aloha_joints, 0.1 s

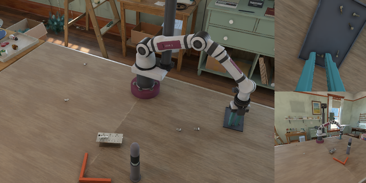R joints -84 60 68 -16 61 42, 55 513 780, 0 0 -100, -42 91 0, 19. Camera 989 457 1718, -66 -34 -67, -45 89 -1
[-1.461, 1.055, 1.180, -0.286, 1.064, 0.741, 0.24]

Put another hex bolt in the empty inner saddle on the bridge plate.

[-1.462, 1.024, 1.178, -0.298, 1.103, 0.808, 0.24]
